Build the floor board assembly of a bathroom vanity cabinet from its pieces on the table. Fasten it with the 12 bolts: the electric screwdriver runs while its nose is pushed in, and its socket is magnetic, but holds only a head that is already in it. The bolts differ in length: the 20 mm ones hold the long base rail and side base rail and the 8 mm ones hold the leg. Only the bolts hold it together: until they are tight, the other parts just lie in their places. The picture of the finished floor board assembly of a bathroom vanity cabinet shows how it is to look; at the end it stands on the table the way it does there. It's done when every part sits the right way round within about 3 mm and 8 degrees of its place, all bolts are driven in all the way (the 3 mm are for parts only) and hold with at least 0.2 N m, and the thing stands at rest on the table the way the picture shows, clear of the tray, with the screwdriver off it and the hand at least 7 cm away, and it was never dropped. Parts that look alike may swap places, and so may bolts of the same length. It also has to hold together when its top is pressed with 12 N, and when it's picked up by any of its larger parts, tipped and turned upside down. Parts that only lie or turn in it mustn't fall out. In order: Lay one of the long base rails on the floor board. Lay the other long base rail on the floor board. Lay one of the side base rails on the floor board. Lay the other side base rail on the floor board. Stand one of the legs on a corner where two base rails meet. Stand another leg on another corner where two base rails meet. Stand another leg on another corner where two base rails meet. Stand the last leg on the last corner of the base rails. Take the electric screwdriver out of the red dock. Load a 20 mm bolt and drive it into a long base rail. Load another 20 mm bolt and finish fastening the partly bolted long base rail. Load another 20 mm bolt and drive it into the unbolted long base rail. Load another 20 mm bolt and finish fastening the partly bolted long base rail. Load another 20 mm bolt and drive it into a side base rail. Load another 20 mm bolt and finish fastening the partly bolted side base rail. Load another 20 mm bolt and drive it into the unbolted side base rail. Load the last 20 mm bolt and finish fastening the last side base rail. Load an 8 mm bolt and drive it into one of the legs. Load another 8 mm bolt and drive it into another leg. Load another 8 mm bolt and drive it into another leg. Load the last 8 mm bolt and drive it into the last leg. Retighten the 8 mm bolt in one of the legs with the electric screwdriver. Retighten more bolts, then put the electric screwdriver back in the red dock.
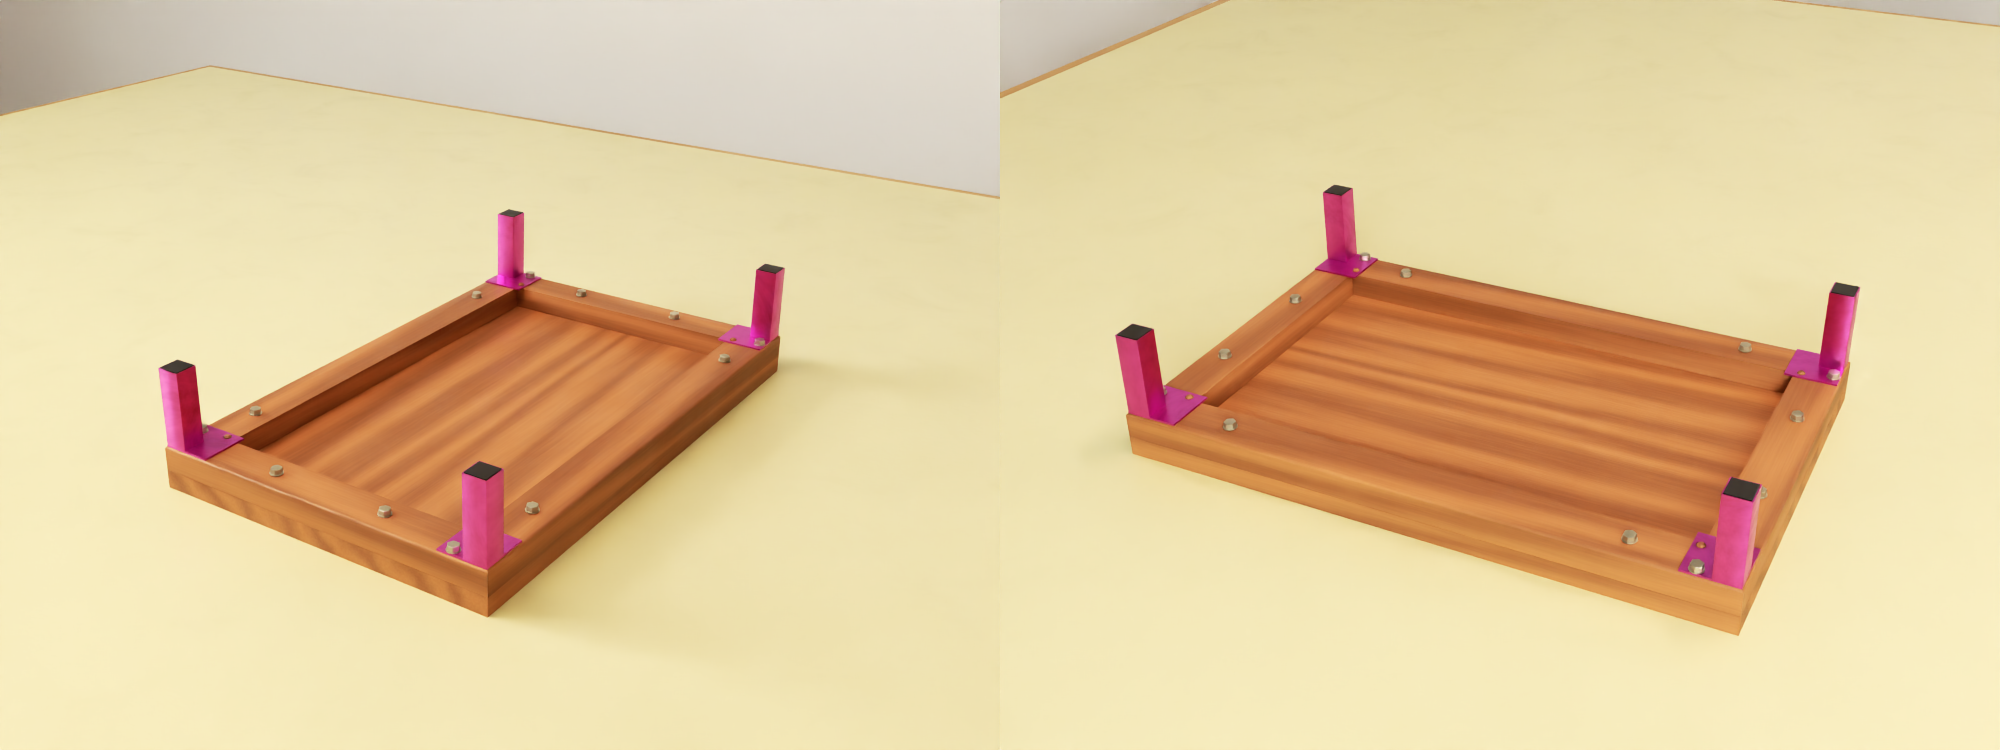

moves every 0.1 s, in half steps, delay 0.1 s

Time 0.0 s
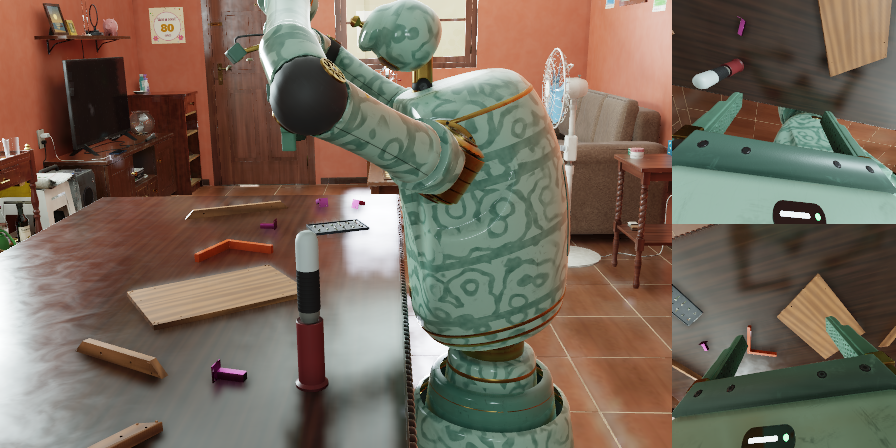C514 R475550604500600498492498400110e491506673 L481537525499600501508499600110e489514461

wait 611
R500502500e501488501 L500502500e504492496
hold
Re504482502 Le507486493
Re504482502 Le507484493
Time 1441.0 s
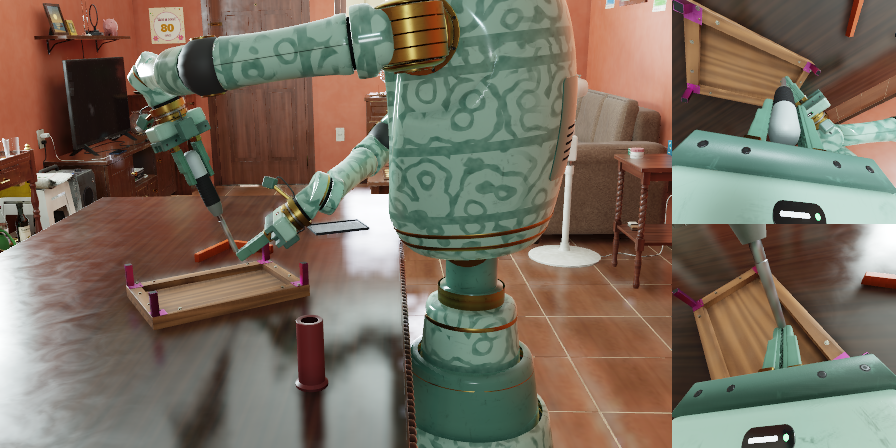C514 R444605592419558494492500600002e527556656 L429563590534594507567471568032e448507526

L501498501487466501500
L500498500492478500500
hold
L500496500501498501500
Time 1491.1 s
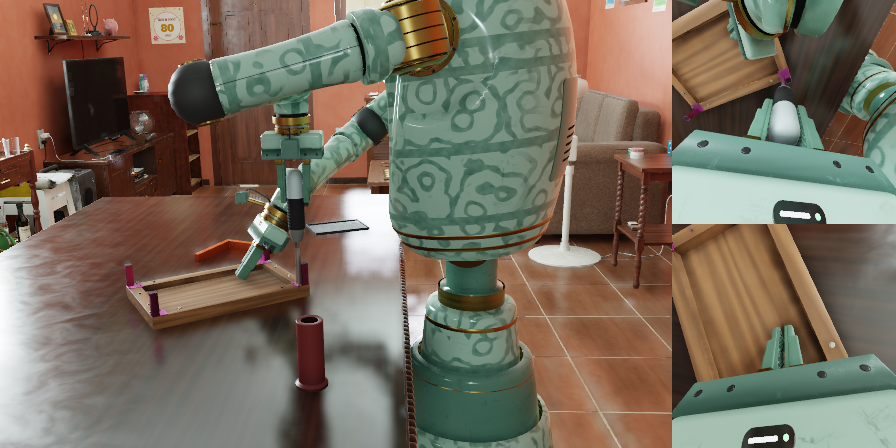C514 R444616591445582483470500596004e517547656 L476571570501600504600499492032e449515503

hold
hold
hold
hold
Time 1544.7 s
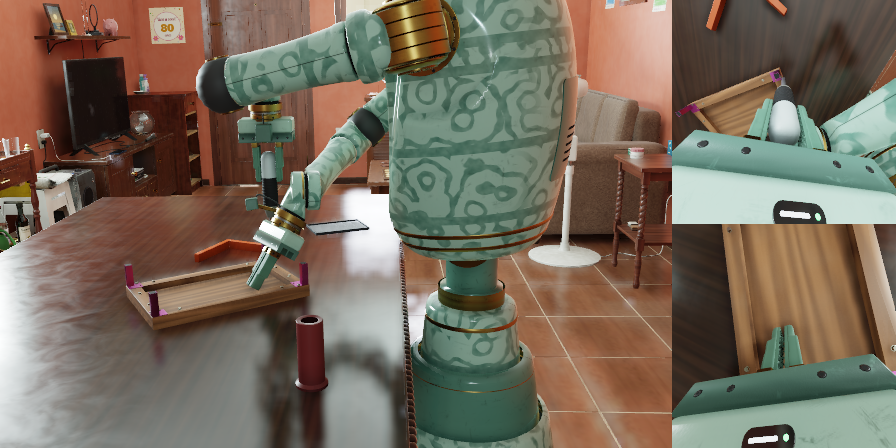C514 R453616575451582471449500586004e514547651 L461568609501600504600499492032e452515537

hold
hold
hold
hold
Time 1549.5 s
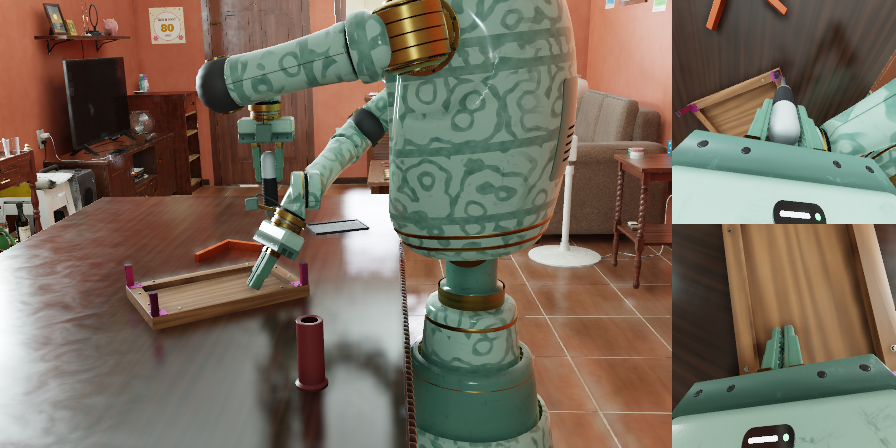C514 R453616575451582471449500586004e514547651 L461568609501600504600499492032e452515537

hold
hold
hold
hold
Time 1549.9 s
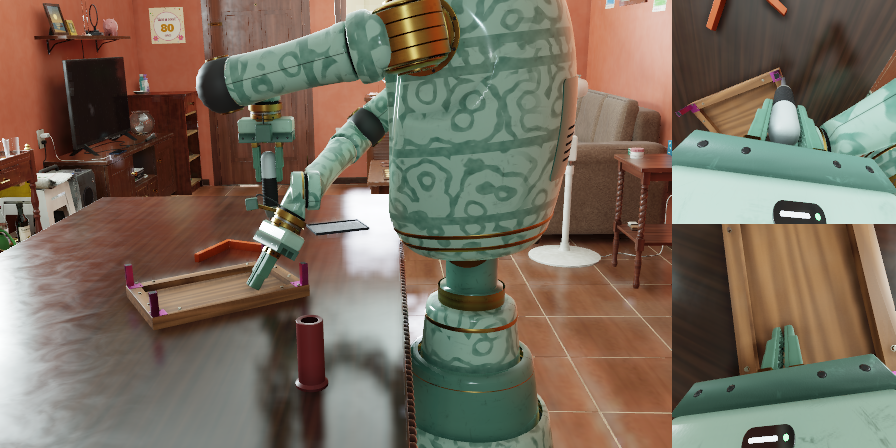C514 R453616575451582471449500586004e514547651 L461568609501600504600499492032e452515537

hold
L500498500
L497502500
L493504501
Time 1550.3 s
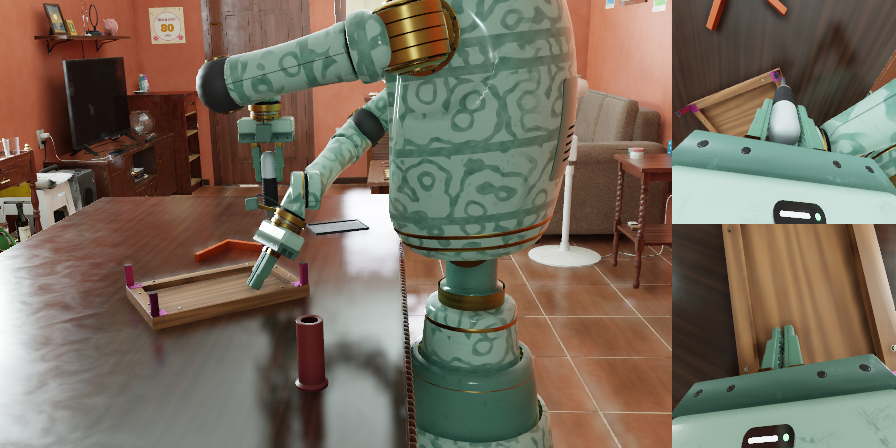C514 R453616575451582471449500586004e514547651 L461568609501600504600499492032e452515537

L490506501
L492508500
L496508498
L497504500
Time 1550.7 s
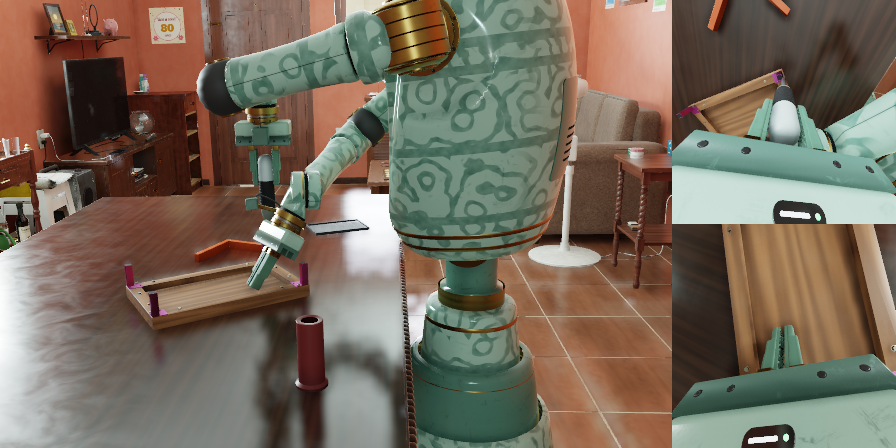C514 R453616575451582471449500586004e514547651 L459570610501600504600499492032e452516537

L500500500
hold
L500498500
hold
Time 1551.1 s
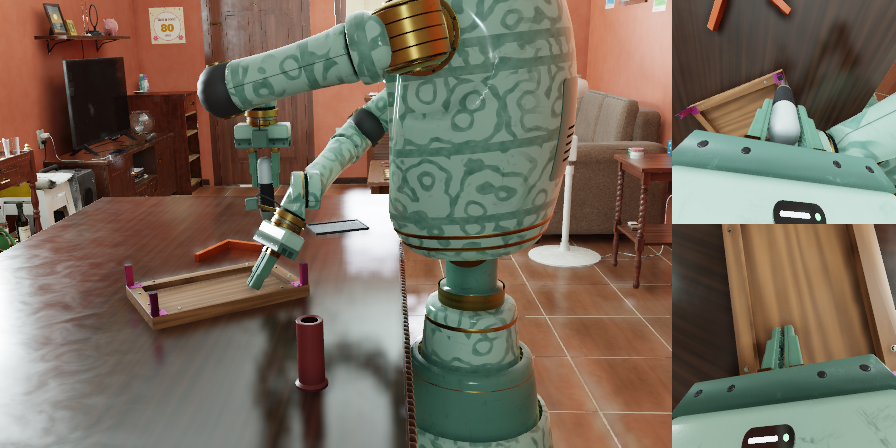C514 R453616575451582471449500586004e514547651 L459571610501600504600499492032e453517537

hold
hold
hold
hold
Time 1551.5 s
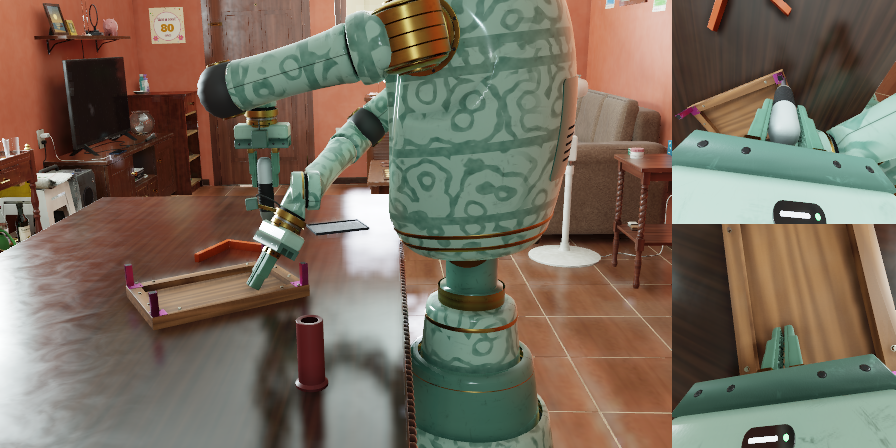C514 R453616575451582471449500586004e514547651 L458571610501600504600499492032e453517537

hold
hold
hold
hold
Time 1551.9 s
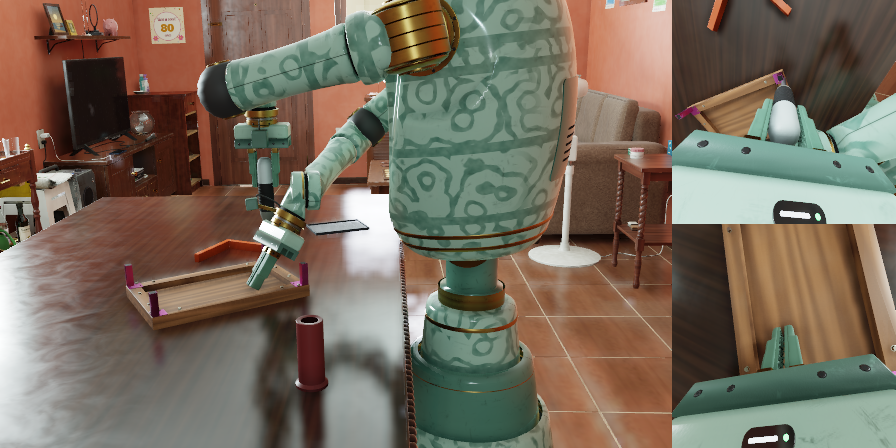C514 R453616575451582471449500586004e514547651 L458571610501600504600499492032e453517537

L501498499
hold
L503498500
hold
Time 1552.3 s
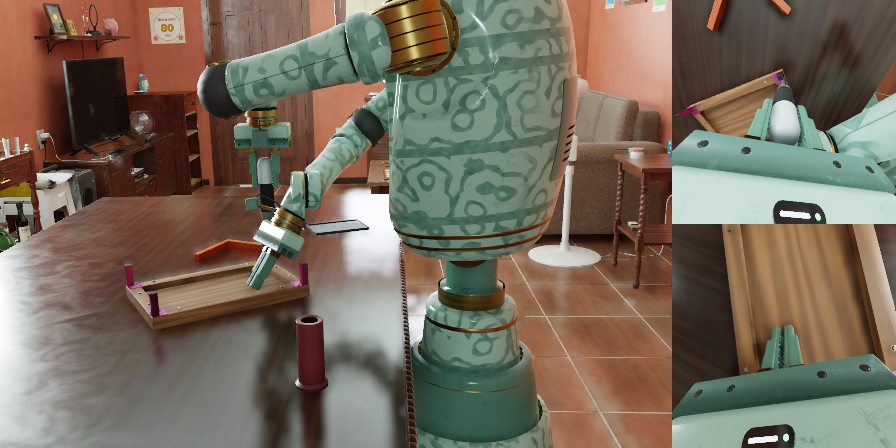C514 R453616575451582471449500586004e514547651 L459571609501600504600499492032e453517537

hold
hold
hold
hold
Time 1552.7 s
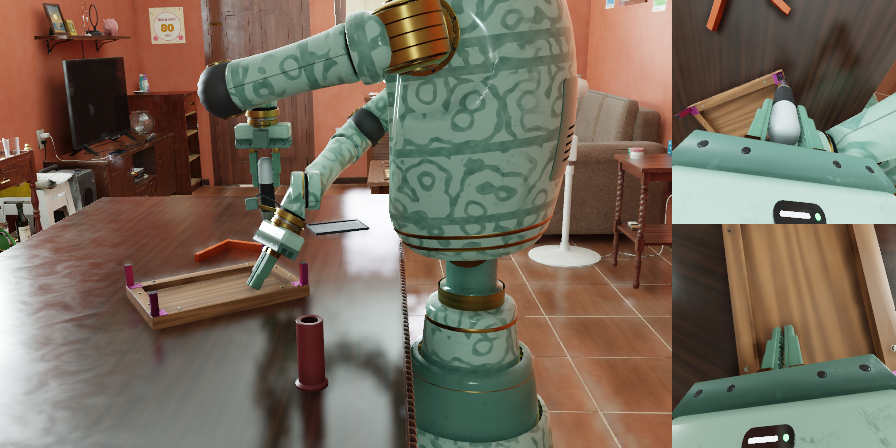C514 R453616575451582471449500586004e514547651 L459571610501600504600499492032e453517537

hold
hold
hold
hold
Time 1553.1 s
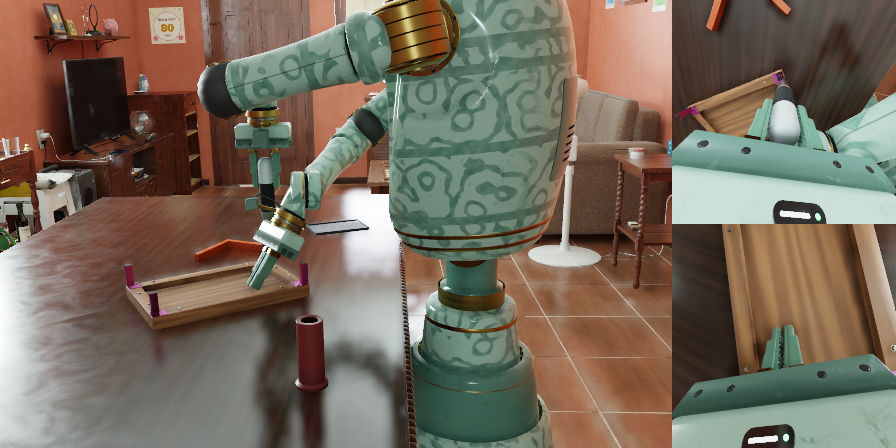C514 R453616575451582471449500586004e514547651 L459571610501600504600499492032e453517537

hold
hold
L500502500
L500506500
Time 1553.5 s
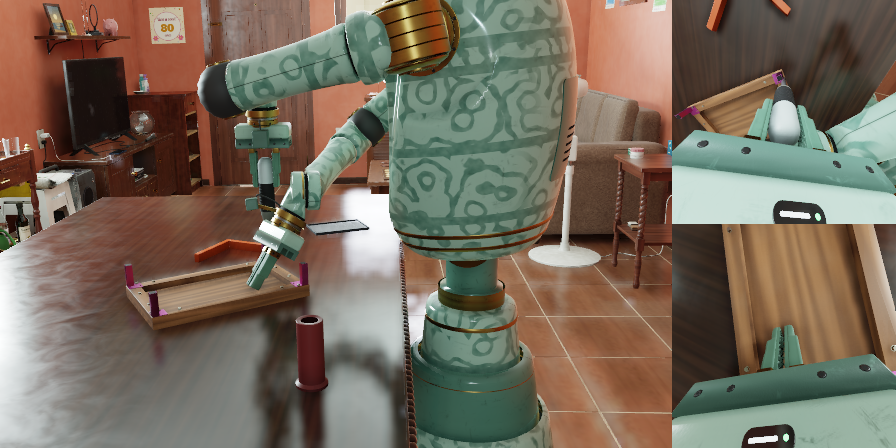C514 R453616575451582471449500586004e514547651 L459571610501600504600499492032e453517537

L500510500
L500510500
hold
L500508500
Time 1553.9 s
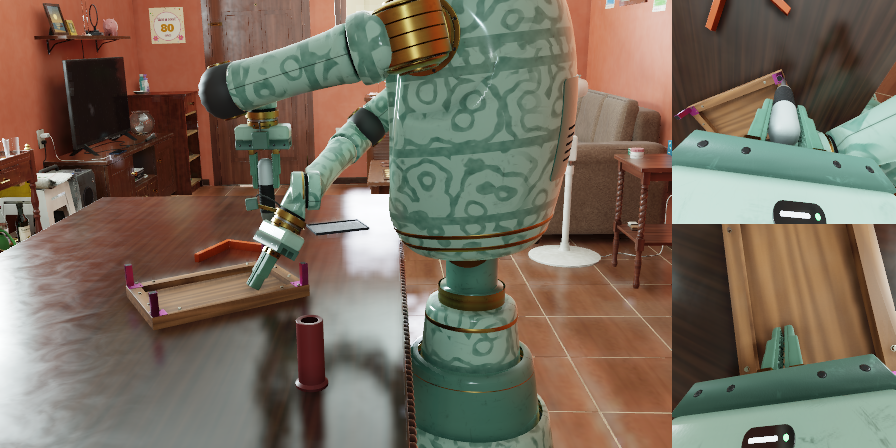C514 R453616575450582471449500586004e514547651 L459572610501600504600499492032e453517538

L501510499
hold
L501508499
hold
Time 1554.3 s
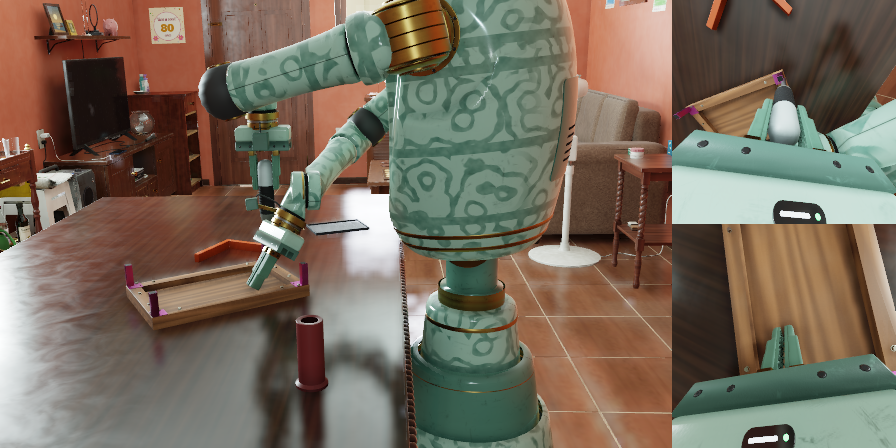C514 R453616575450582471449500586004e514547651 L459573610501600504600499493032e453517537

L501508499
L501510499
hold
hold
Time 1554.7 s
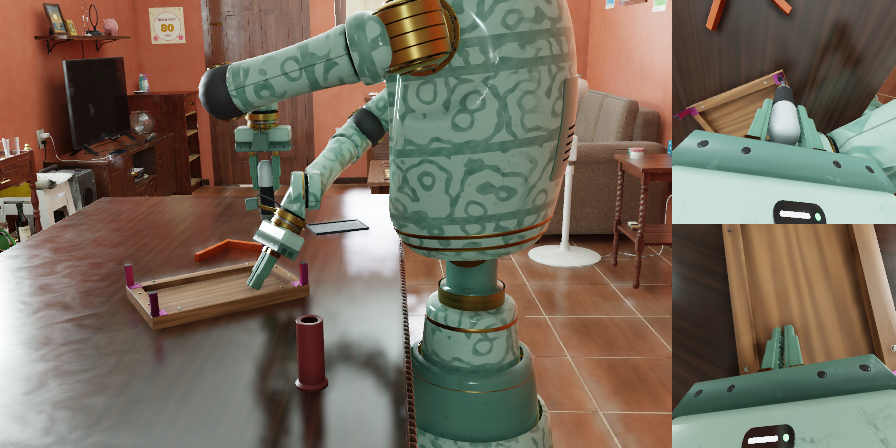C514 R453616575450582471449500586004e514547651 L459573610501600504600500492032e453518537

hold
L500510500
hold
hold
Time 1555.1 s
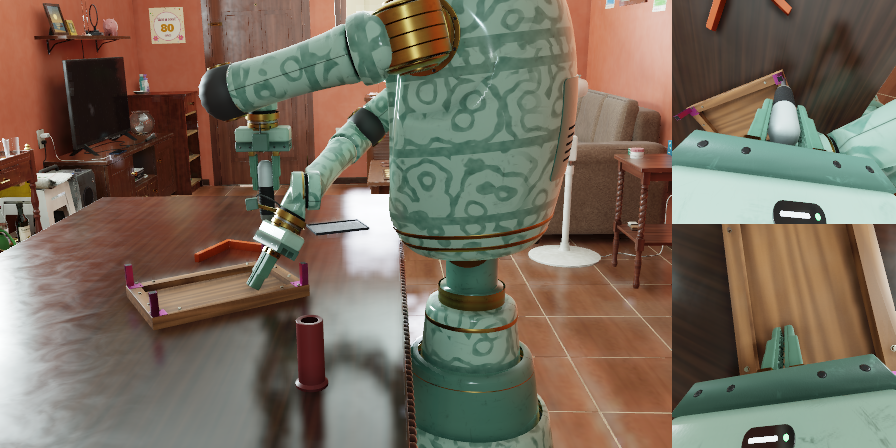C514 R453616575450582471449500586004e514547651 L459573610501600504600499492032e453518537

hold
hold
Le493474501
hold
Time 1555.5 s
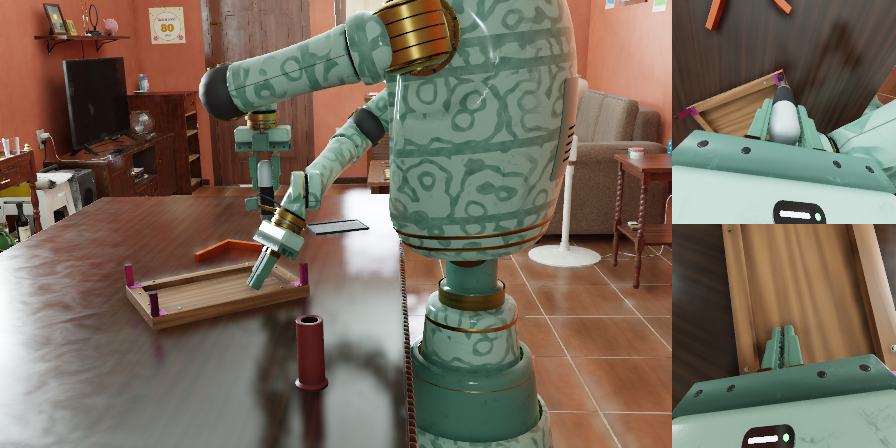C514 R453616575450582471449500586004e514547651 L459573610501600504600499492032e453518538

hold
L503512500
hold
L501510499
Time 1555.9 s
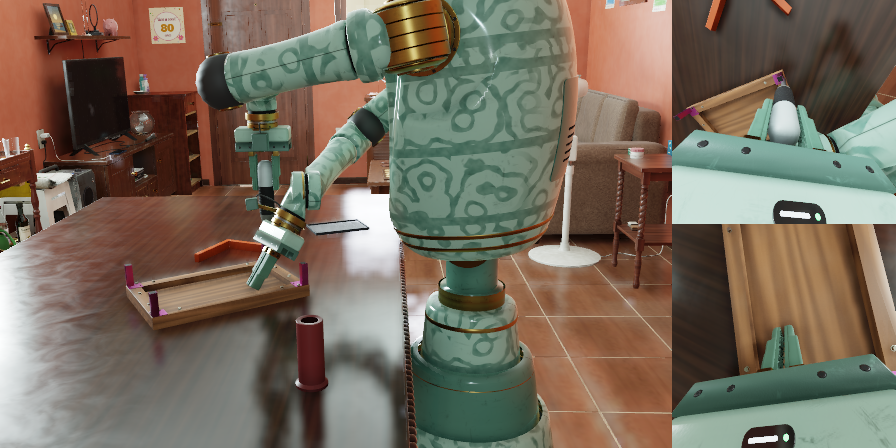C514 R453616575450582471449500586004e514547651 L459573610501600504600499492032e452514538

hold
hold
hold
hold
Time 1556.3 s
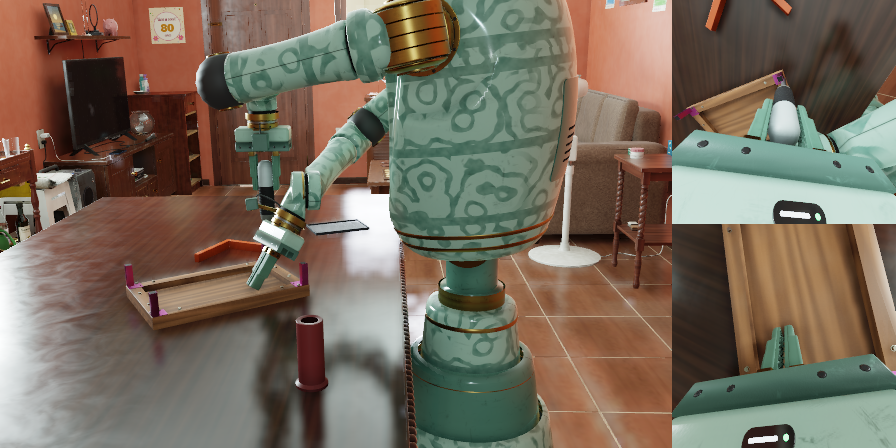C514 R453616575450582471449500586004e514547651 L459573610501600504600499492032e452514538

hold
hold
hold
hold
